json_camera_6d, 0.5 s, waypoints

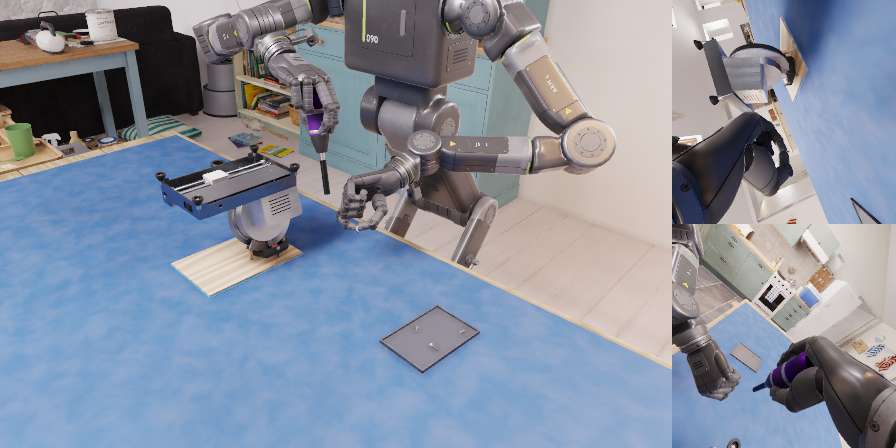R -32 -172 971, 15 97 20, 65 6 -76, 28, tips 17 26 125, 24 70 125, 6 69 125, -10 43 56, -22 42 51. L 37 13 1030, -21 81 -55, 97 9 -24, 0, tips 18 -40 105, 19 -53 107, 7 -44 66, -10 -42 59, -21 -41 53. Base. Camera 621, 0 -87 -49
{"right": {"position": [-0.032, -0.172, 0.971], "rotation": [0.748, -0.243, 0.617, 0.647, 0.062, -0.760], "gripper": 0.028, "thumb": [0.017, 0.026, 0.125], "index": [0.024, 0.070, 0.125], "middle": [0.006, 0.069, 0.125], "ring": [-0.010, 0.043, 0.056], "little": [-0.022, 0.042, 0.051]}, "left": {"position": [0.037, 0.013, 1.030], "rotation": [0.144, 0.586, 0.798, 0.967, 0.088, -0.239], "gripper": 0.000, "thumb": [0.018, -0.040, 0.105], "index": [0.019, -0.053, 0.107], "middle": [0.007, -0.044, 0.066], "ring": [-0.010, -0.042, 0.059], "little": [-0.021, -0.041, 0.053]}, "base": [0.000, 0.000, 0.000]}

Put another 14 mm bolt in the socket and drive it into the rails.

{"right": {"position": [0.029, -0.177, 0.983], "rotation": [0.902, -0.225, 0.368, 0.431, 0.423, -0.797], "gripper": 0.013, "thumb": [0.019, 0.058, 0.113], "index": [0.022, 0.054, 0.120], "middle": [0.006, 0.052, 0.117], "ring": [-0.010, 0.044, 0.056], "little": [-0.022, 0.042, 0.051]}, "left": {"position": [0.033, -0.034, 1.064], "rotation": [0.088, 0.760, 0.644, 0.905, 0.209, -0.371], "gripper": 0.000, "thumb": [0.018, -0.041, 0.105], "index": [0.019, -0.051, 0.106], "middle": [0.007, -0.044, 0.066], "ring": [-0.010, -0.042, 0.059], "little": [-0.021, -0.041, 0.054]}, "base": [0.000, 0.000, 0.000]}
